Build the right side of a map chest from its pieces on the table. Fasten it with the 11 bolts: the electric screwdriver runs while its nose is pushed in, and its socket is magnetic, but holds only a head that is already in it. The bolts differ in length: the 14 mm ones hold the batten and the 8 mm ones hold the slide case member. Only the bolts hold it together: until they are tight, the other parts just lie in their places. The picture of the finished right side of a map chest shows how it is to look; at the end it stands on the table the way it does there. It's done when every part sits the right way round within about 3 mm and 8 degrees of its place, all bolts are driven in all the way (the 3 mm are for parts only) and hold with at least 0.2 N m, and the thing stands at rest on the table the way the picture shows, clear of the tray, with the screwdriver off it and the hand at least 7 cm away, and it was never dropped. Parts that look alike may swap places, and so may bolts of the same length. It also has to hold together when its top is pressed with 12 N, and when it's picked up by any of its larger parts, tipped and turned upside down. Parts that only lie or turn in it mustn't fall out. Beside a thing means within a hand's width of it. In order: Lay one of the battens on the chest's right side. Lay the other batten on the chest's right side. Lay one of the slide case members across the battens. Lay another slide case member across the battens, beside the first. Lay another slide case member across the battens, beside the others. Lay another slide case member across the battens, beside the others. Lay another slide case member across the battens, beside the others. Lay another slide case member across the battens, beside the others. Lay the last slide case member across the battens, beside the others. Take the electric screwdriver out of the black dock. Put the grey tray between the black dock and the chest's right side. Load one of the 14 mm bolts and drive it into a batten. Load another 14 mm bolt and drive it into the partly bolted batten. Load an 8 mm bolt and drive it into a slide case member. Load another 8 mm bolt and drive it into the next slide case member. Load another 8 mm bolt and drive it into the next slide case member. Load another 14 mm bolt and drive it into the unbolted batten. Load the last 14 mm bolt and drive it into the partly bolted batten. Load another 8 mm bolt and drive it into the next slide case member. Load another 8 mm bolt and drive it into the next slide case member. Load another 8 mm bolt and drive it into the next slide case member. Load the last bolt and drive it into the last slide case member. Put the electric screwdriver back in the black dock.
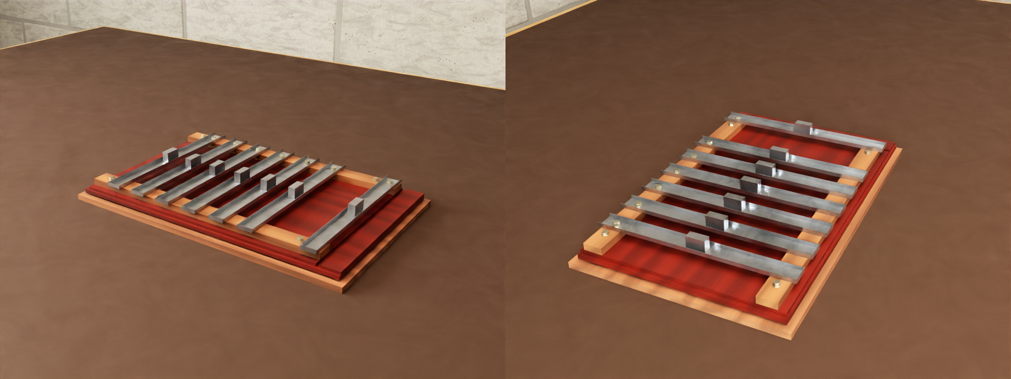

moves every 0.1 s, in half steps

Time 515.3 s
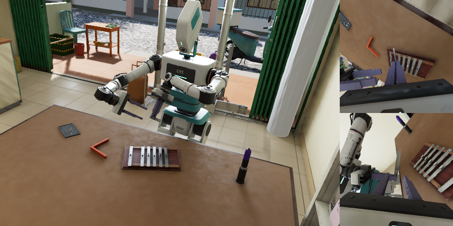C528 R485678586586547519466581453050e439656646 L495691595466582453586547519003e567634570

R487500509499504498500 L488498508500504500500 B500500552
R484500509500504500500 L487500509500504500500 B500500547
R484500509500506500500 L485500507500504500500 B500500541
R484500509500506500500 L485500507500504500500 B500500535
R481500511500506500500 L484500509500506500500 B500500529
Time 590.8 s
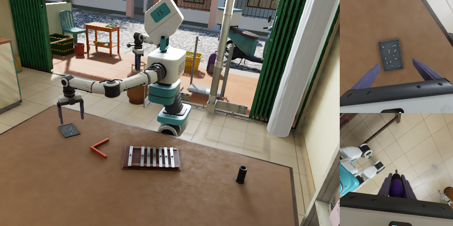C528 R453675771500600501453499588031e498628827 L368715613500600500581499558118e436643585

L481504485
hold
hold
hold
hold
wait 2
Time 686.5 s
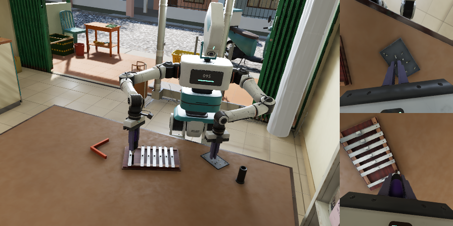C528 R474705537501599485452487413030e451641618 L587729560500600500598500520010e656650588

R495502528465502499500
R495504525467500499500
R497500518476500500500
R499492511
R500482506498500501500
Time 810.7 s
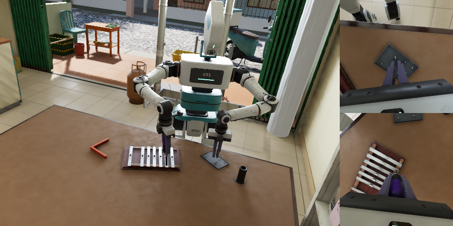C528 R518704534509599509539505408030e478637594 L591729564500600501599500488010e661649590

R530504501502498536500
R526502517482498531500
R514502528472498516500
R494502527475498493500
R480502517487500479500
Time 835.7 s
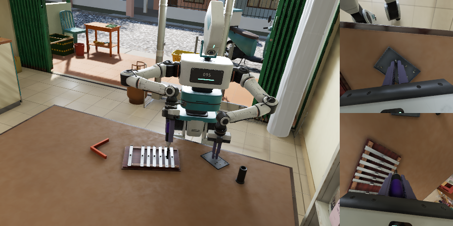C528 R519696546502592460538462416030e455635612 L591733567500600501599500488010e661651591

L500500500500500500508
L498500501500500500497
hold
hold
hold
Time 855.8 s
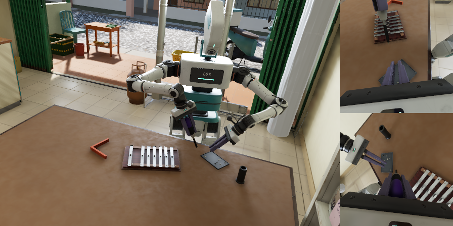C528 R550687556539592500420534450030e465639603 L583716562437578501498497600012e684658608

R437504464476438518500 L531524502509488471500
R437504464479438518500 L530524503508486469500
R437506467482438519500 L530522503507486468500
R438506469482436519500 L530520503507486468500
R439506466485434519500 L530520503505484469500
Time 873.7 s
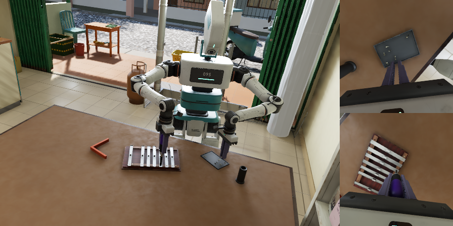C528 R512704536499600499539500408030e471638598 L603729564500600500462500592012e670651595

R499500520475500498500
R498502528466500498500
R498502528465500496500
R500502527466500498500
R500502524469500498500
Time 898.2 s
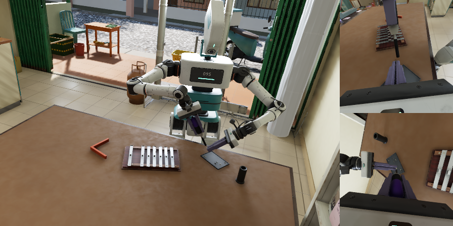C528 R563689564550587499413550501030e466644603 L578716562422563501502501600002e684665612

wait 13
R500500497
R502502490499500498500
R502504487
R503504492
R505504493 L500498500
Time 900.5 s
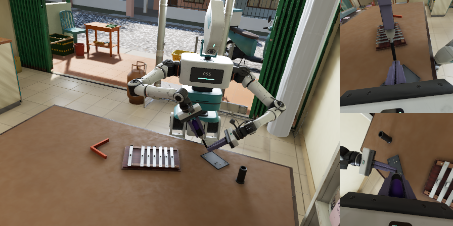C528 R564691561551586499416549479030e468645602 L578716562422563501502500600002e684665612

R500502506472454501500
R500500506473452502500
R502500506474452501500
R504500505473454500500
R504500502473454500500
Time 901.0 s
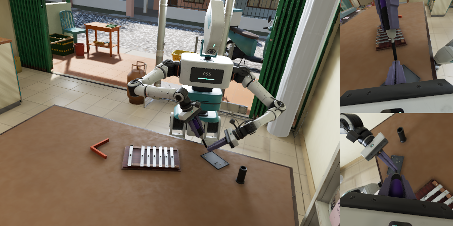C528 R564691562550586498436536433030e467646603 L578716562422563501502500600002e684665612

R506500498474452501500
R505500496474452501500
R502502496472452501500
R500502497477464498500
R500502500489484499500
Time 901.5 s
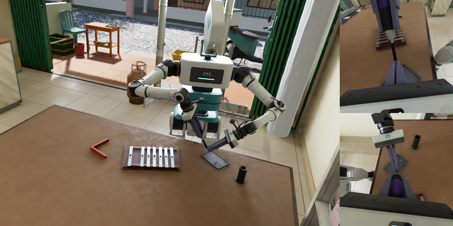C528 R564691562550587499470516406030e468647602 L578716561422563501502501600002e684665612

R501502502507514499500
R501502502526546499500
R501502502538566498500
R501502502543572500500e500490497
R503502500543572500500
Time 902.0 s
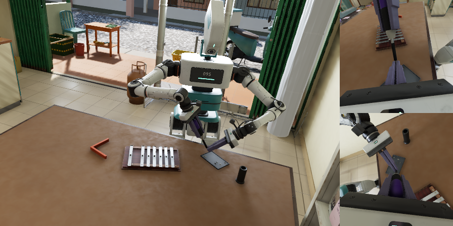C528 R564691562550586499437536431030e468646602 L578716562422563501502500600002e684665612

R502500499543572500500
R500500500543572500500
R500500500541572499500
R500500500528550499500
R500500500507512499500
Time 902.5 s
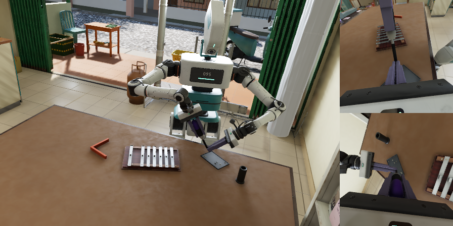C528 R565692562550586499414550496030e468645602 L578716562422563501502501600002e684665612

R500500500494490500500
R498498501
R498496501
hold
hold
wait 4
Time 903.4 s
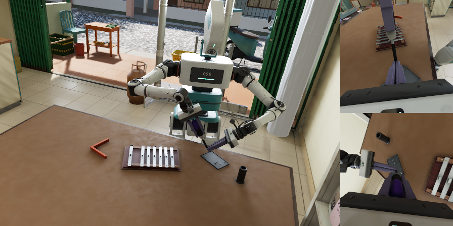C528 R564691562550586499414550491030e467645602 L577716562422562501502501600002e684665612

R499496498
hold
hold
R498496501
hold
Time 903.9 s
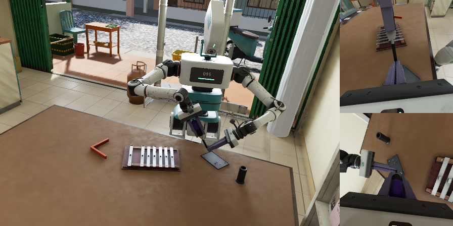C528 R564691562550586499414550491030e467645602 L577716562422562501502501600002e684665612

hold
hold
R500500500
R503504500
R503504500
R503502500
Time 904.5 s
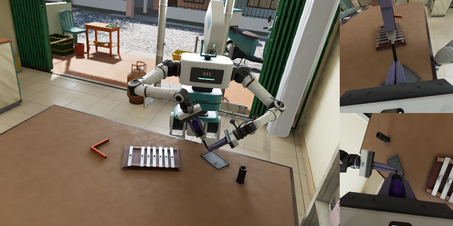C528 R565692562550586499414550491030e468645602 L578716562422563501502500600002e684665612

hold
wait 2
L497498500500500503510
hold
hold
L498498501500500500500
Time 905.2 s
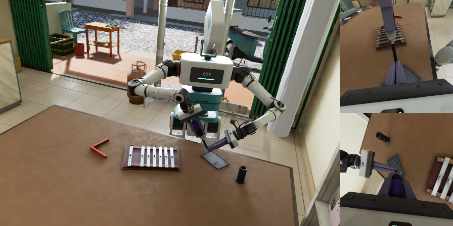C528 R565692561550586499414550491030e468645602 L578716562422562501502500600007e684665613

hold
hold
hold
hold
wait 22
R493488501
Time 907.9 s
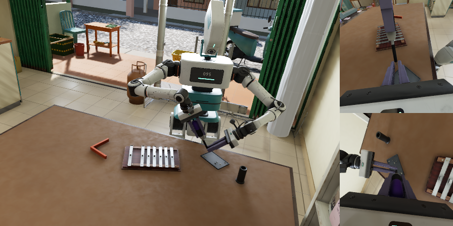C528 R565692562550586499414550491030e468646602 L578716562422562501502500600012e684665613

R483472502 L503496500
R459466504498496504500 L507494502
R427476508495492510500 L508492501
R401490511493488514500 L508498503499500490500
R390502514494484518500 L507508505499502477500
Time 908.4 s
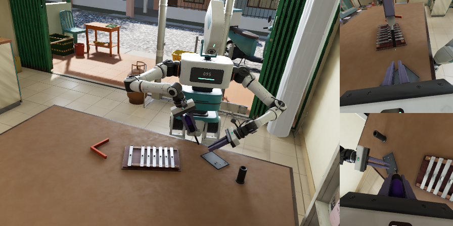C528 R550687563545589498412544485030e460641608 L579715562424564501502501600012e685663613

R387506513494484518500 L507518505499502469500
R390504516494484518500 L505522506500500466500
R390502516494482521500 L504522507498500464500
R390500514494482521500e467478544 L504522507498502464500
R390500514496484520500 L504522507498502464500
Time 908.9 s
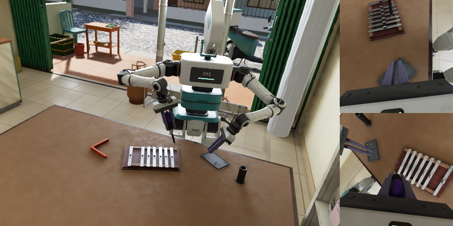C528 R522688567530595499409528469030e448637621 L580720564445583501503501600012e679657604

R388504515497484518500 L504520507498502464500
R390506516499482520500 L504520507500500466500
R388502518499482520500 L504520505500500466500
R388502518499482520500 L504518505500502466500
R391504515499482520500 L504514505499502469500
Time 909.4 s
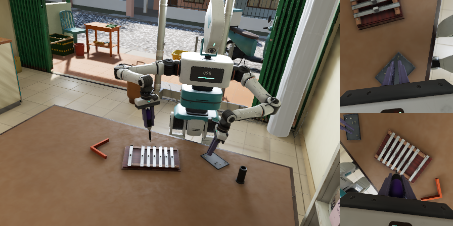C528 R488689572511599500413509452030e441634635 L582726565477597501505501600012e666653594

R403512513499484517500 L504512505498500473500
R418522510499488514500 L504512505499500477500
R447528506501492510500 L503508503500502482500
R480528501 L503508503500502484500
R499520498 L504506502499500490500
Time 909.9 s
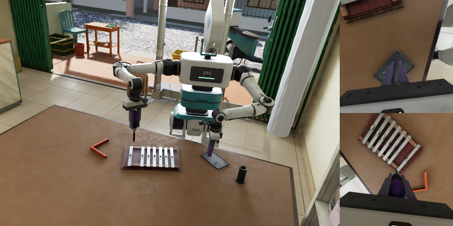C528 R470696575500600500417500444030e439634642 L582729566498600500506500600012e655651589

hold
hold
hold
R500498500
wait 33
R502502499
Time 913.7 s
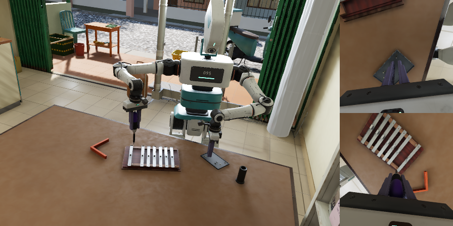C528 R471697574500600500417500444030e439634642 L583729566499600500505501600012e654651589

R506510495498500501500
R506516492
R505516493
R505514496
R503510497
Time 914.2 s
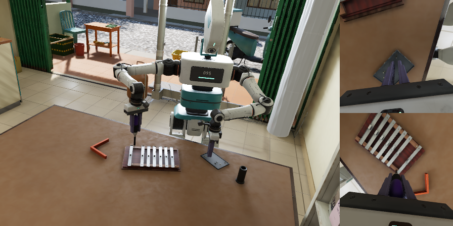C528 R472701573499600500417499444030e439636640 L583729566499600500505501600012e654651589

R502506499
hold
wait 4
R500502500
R500496500
R499496498
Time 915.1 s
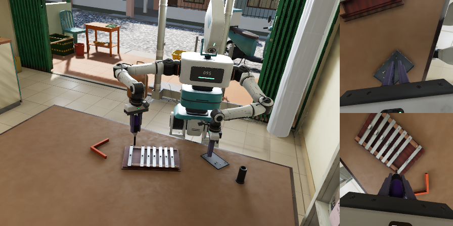C528 R472701573499600500417499444030e439636640 L583729566499600500505501600012e654651589

hold
R499498498
R499504498
R499506498
hold
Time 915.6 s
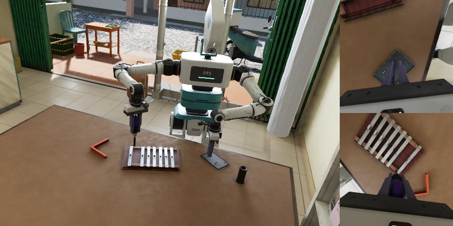C528 R472702572499600500417499444030e439636640 L583729566499600500505501600012e654651589

hold
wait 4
R501500502
R501502502
R501504502
R501504502
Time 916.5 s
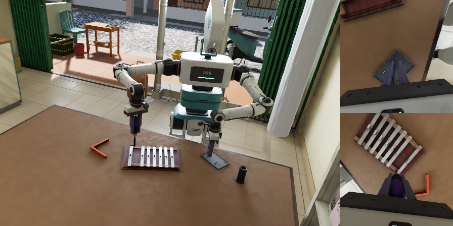C528 R472703573499600500417499444030e439636640 L583729566499600500505501600012e654651589

R501502502
R499502498503500500500
R496502493509500498500
R501502492510500499500
R509502495505500509500
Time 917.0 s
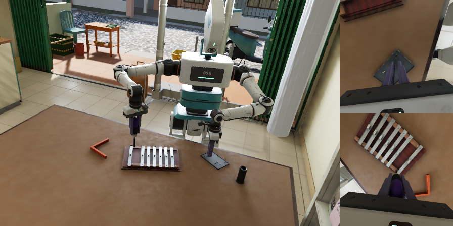C528 R472703572501600504417502444030e441637637 L583729566499600499505501600012e654651589

R512502505496500514500
R509502513487500509500
R499502517483500499500
R489500515485500489500
R484500506494500484500
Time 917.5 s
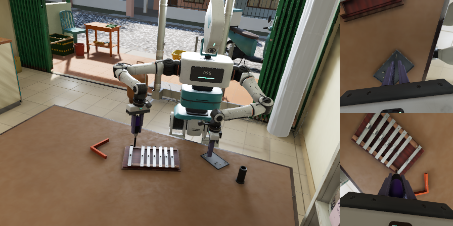C528 R472703574497600494417494444030e438635644 L583729566499600500505501600012e654651589

R485500497505500485500
R491500489512498490500 L500500500
R499500487516498500500
R508500491511500506500
R510500499501500510500
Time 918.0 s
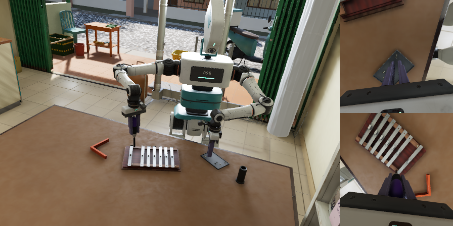C528 R471703572503600503417504444030e440637639 L583729566499600500505500600012e654651589

R508500506494500508500
hold
hold
hold
hold
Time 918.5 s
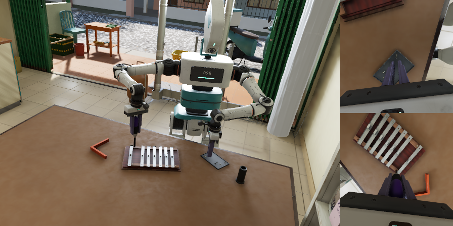C528 R472703573499600500417499444030e439636640 L583729566499600500505501600012e654651589

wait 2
R501502502
R501504502
R501510502
R503514503
hold
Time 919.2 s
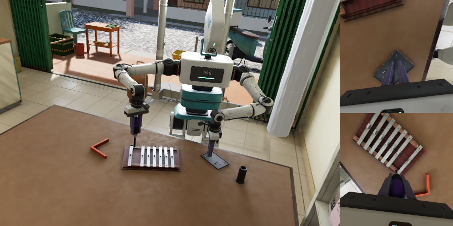C528 R472704573498600499417498444030e439636640 L583729567499600499505501600012e654651589

hold
hold
hold
hold
hold
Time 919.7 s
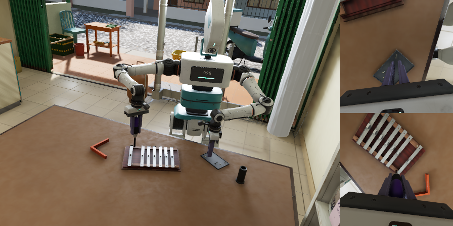C528 R472704573498600499417498444030e439637640 L583729567499600499505501600012e654651589

hold
hold
R501508502
hold
hold
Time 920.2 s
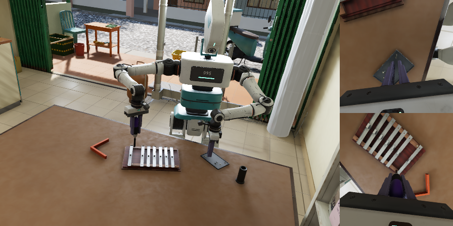C528 R472704573498600499417498444030e439637640 L583729567499600499505501600012e654651589

R501508502
hold
R500508503
hold
hold
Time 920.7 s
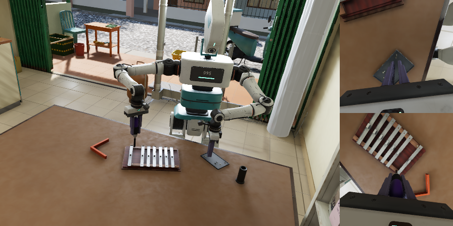C528 R472704573499600499417498444030e439637640 L583729567499600499505501600012e654651589

R501508502
R501510502
hold
hold
R501502502
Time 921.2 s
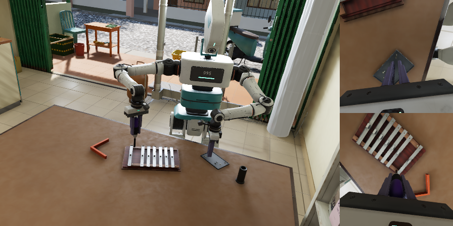C528 R472704573499600499417498444030e439637640 L583729567499600499505501600012e654651589

R500498500
R500500500
hold
R501502502
hold
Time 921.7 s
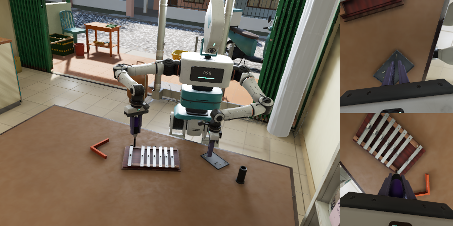C528 R472703573499600499417499444030e439637640 L583729566499600500505501600012e654651589

hold
hold
hold
hold
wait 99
R501506502
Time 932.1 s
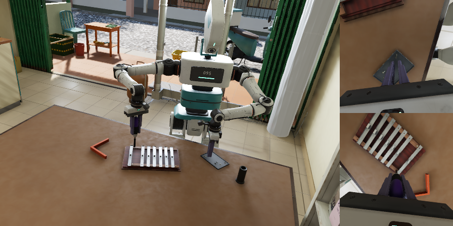C528 R472703573499600499417499444030e439637640 L583729566499600500505501600012e654651589

R501508502
R501510502
R501512502
hold
hold
